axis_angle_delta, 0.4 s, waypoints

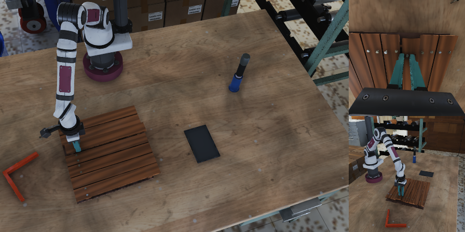R 384 -179 53, 0 0 -100, -100 2 0, 13. Camera 1003 -117 1210, -47 24 -85, 32 94 8

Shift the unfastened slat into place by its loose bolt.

position: 0.0 0.0 -0.2
